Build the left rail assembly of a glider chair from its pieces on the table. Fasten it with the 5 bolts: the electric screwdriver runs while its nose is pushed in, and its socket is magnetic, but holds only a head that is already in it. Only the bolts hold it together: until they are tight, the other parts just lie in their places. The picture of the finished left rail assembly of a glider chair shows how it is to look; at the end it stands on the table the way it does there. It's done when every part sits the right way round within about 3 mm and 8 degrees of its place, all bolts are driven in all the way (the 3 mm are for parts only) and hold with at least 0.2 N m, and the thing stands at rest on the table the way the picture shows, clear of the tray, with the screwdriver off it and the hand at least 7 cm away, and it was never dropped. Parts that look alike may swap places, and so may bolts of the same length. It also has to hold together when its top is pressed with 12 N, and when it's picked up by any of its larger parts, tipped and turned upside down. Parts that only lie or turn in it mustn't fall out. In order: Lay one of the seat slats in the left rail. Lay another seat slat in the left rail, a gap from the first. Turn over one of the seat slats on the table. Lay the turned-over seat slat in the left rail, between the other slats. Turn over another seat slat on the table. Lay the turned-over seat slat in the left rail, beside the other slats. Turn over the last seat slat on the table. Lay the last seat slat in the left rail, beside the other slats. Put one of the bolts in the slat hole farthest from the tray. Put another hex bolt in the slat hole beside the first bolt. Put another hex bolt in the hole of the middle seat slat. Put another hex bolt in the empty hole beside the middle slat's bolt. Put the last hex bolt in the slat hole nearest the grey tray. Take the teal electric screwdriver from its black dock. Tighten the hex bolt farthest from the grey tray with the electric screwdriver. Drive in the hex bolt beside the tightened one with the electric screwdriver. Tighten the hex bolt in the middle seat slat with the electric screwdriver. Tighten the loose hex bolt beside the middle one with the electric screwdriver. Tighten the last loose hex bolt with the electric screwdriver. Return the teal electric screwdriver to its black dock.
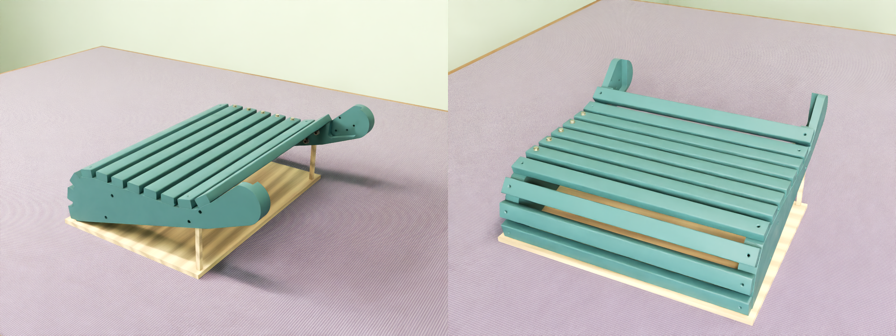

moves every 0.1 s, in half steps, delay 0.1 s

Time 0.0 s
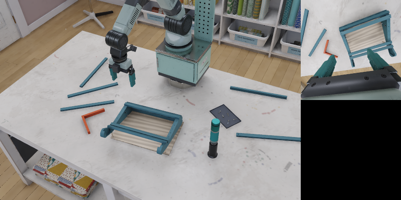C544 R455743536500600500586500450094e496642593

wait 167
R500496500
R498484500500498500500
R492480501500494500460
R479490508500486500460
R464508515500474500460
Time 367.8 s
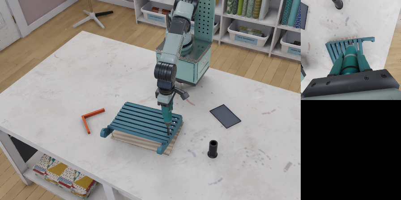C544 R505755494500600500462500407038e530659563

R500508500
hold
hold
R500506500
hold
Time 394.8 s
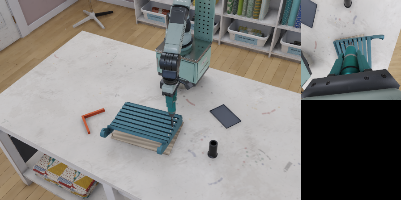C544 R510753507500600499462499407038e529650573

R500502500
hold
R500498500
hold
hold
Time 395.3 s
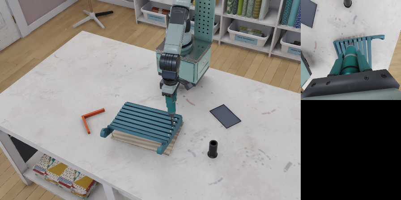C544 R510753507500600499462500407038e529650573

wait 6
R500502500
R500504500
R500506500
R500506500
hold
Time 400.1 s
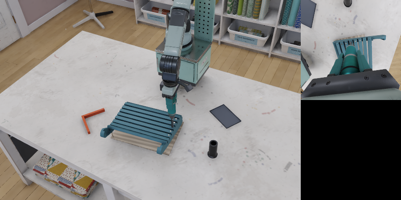C544 R510755506500600500462500407038e528651572

hold
hold
R500508500
hold
hold
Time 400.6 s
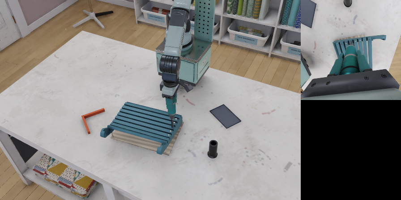C544 R510756506500600500462500407038e528651571

hold
hold
hold
hold
hold
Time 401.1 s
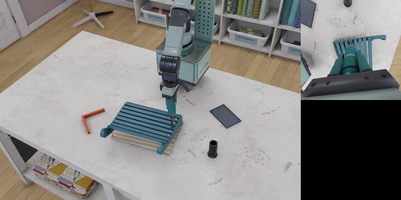C544 R510756506500600500462500407038e528651571

R500508500
hold
hold
hold
hold
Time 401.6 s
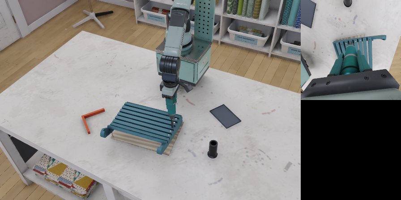C544 R510756506500600500462500407038e528651571

hold
hold
hold
hold
R500508500
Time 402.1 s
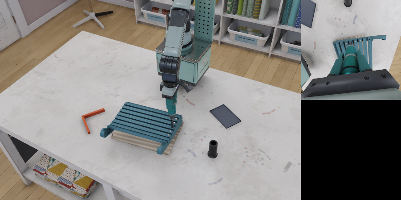C544 R510756507500600500462500407038e528651571

hold
R500506500
hold
hold
hold
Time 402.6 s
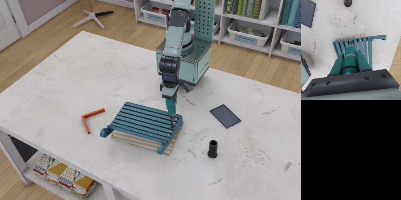C544 R510756506501600500462500407038e528651571

R500508502
hold
R500506500
hold
hold
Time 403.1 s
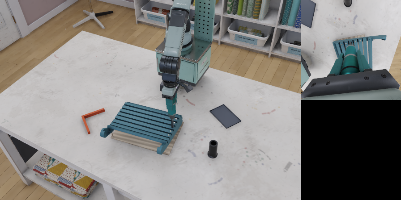C544 R510756507500600500462500407038e528651571

hold
hold
hold
hold
hold
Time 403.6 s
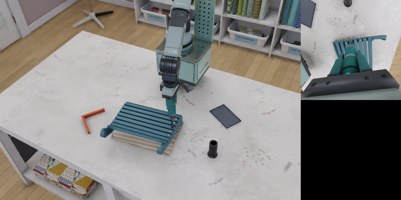C544 R510756507500600500462500407038e528651571

hold
hold
hold
hold
hold
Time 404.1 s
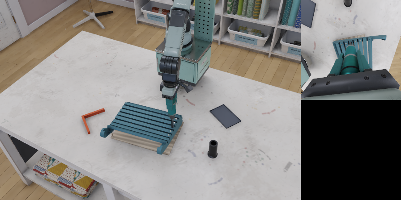C544 R510756507500600500462500407038e528651571

hold
hold
hold
hold
hold
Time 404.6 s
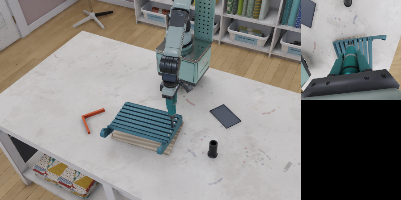C544 R510756507500600500462500407038e528651571

hold
hold
hold
hold
hold
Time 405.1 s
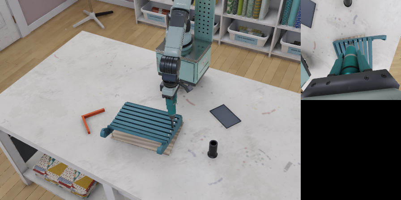C544 R510756507500600500462500407038e528651571

hold
hold
hold
hold
hold
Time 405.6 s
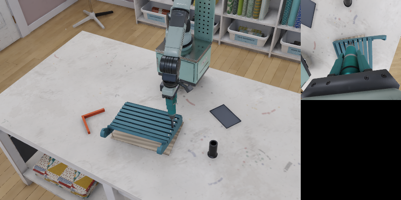C544 R510756507500600500462500407038e528651571

hold
hold
hold
hold
hold
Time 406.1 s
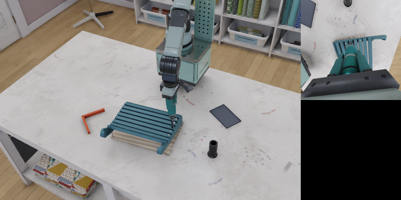C544 R510756507500600500462500407038e528651571

hold
hold
hold
hold
hold
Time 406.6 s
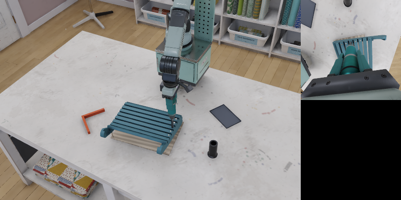C544 R510756507500600500462500407038e528651571

hold
hold
hold
hold
hold
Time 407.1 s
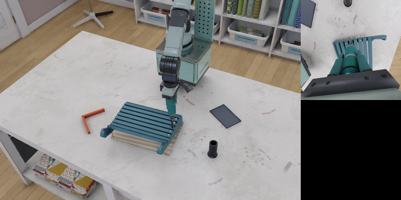C544 R510756507500600500462500407038e528651571

hold
hold
hold
hold
hold
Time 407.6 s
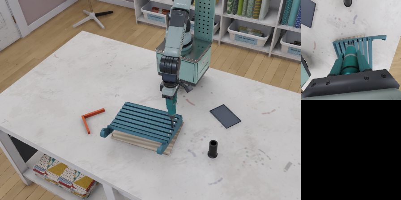C544 R510756507500600500462500407038e528651571

hold
hold
hold
hold
hold
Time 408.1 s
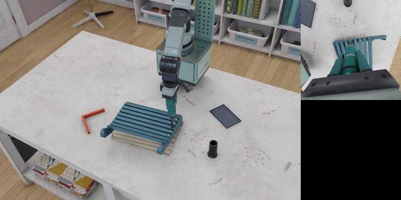C544 R510756507500600500462500407038e528651571

hold
hold
hold
R500504500
R500492500
